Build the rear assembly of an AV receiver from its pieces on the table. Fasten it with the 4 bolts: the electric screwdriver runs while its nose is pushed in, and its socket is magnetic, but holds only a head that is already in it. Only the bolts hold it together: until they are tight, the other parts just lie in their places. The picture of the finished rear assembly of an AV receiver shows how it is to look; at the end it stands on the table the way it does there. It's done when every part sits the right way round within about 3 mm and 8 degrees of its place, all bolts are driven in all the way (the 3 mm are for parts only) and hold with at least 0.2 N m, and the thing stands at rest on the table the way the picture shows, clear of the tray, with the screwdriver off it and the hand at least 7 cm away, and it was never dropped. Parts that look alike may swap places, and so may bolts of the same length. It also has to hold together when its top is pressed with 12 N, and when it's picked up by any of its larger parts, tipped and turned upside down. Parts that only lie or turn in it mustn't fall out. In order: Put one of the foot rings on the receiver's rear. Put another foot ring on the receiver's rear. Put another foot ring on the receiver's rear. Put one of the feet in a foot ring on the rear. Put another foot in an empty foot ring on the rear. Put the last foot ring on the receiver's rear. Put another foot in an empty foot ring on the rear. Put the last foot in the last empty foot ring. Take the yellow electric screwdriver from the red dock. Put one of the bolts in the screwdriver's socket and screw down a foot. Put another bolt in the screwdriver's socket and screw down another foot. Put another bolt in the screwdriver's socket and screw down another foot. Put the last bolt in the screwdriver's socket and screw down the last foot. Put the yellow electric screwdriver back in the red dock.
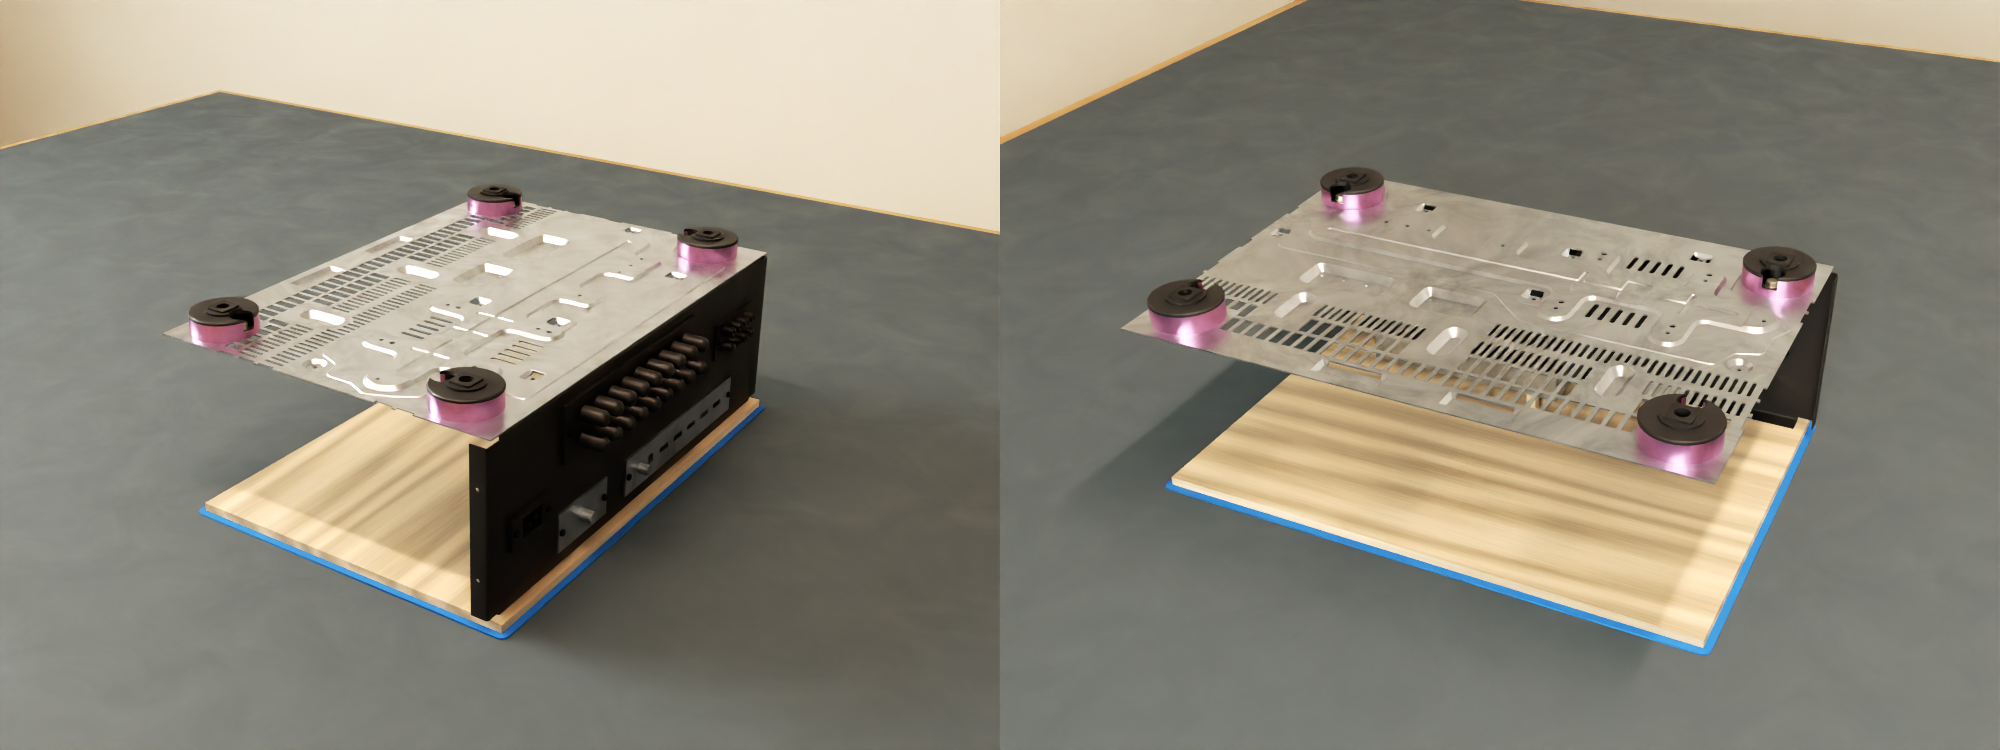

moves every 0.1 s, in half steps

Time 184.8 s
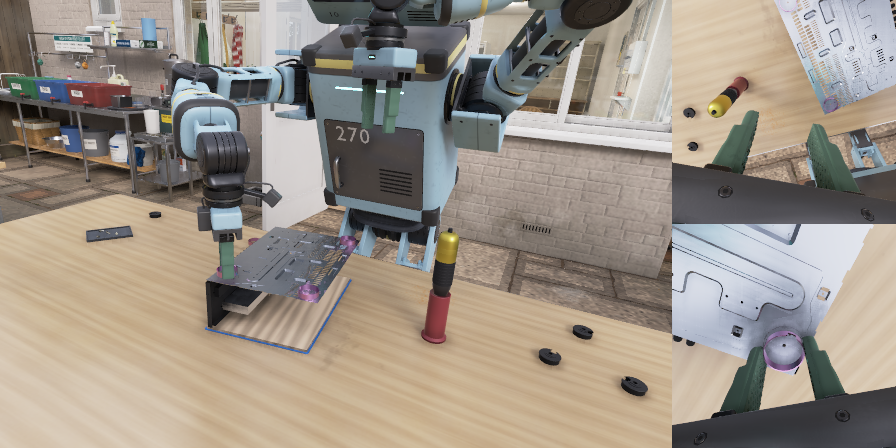C519 R454588427500600500532500405036e423512495 L518522440500600499445501584048e595462435

R499512501
R499510501500500497514
R500506500501500499510
R499502499500500500500
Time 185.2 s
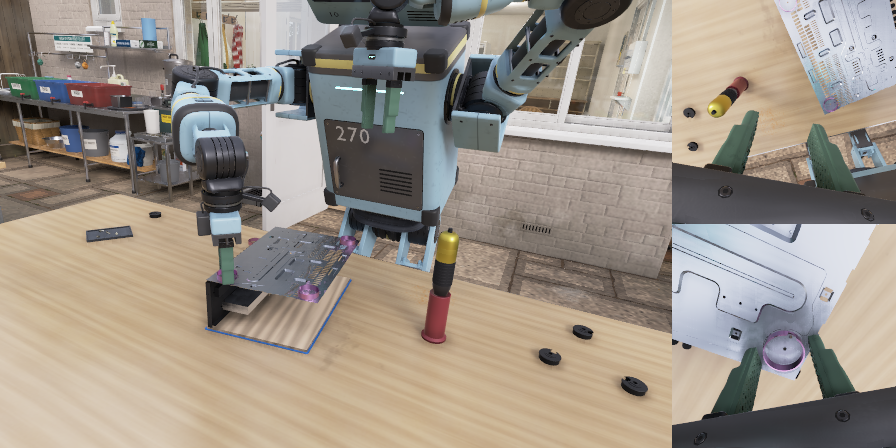C519 R454589427501600500532500405046e423514495 L518522440500600499445501584048e595462435

hold
hold
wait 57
R500494500500502500500
R500480503500504500500
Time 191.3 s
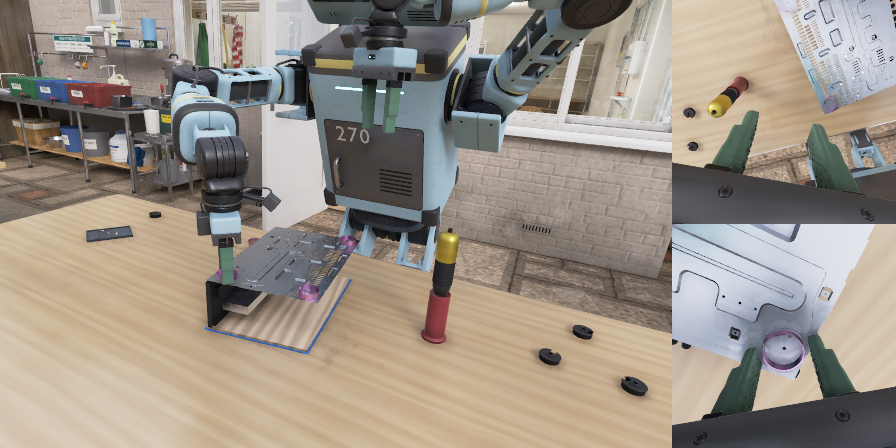C519 R453589427501600500531500405046e423513495 L518522440500600499445501584048e595462435

R494466511500508500512
R482462528500516500500
R468468548500522500500e453468541
R455478569500528500500
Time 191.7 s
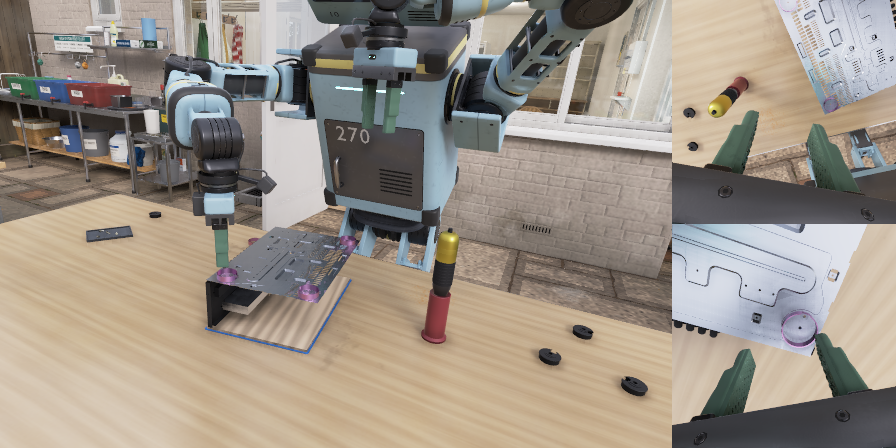C519 R450582433501600500521499402058e416508500 L518522440500600499445501584048e595462435

R447488582500534500500
R444498587503536500500
R443504588503536500500
R444506587500534500500
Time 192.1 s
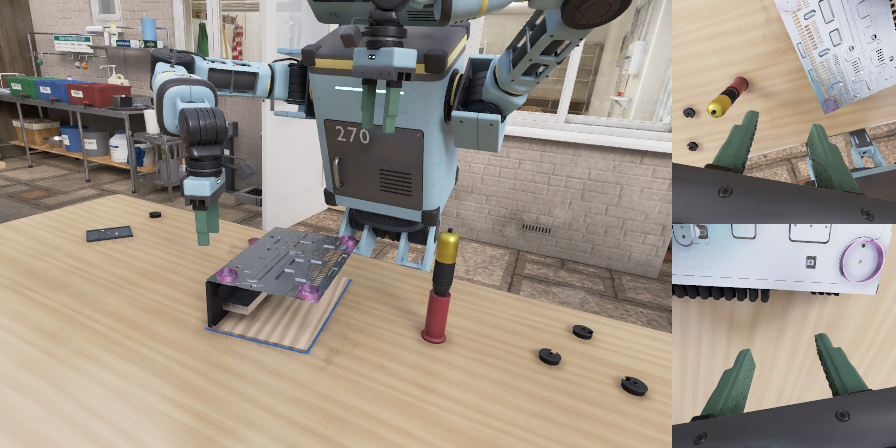C519 R438581451501600500495500400058e403505517 L518522440500600499445501584048e595462435

R443510586500534500500e453496587
R443512586503536500500
R443514586503536500500
R445514584500534500500
